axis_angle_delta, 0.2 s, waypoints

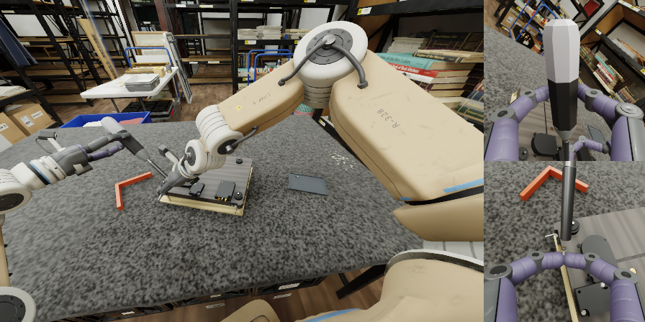R 529 -6 882, 58 39 -71, 59 -80 4, 0, tips 0 -8 129, 0 6 130. L 624 75 1010, 53 -85 -5, -56 -40 72, 25, tips 0 20 145, 0 -21 146. Base. Head -28 39. Camera 113 -39 1259, 69 -36 -63, -46 -89 0

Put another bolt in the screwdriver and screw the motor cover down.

right position: 0.4 0.0 0.5; thumb: 0.0 0.3 -0.1; index: 0.0 -0.4 -0.2
left position: 0.0 0.0 0.1; rotation: -0.72 0.69 -0.03 0.1; gripper: 1.1; thumb: 0.0 -3.0 -1.5; index: 0.0 4.4 -2.8
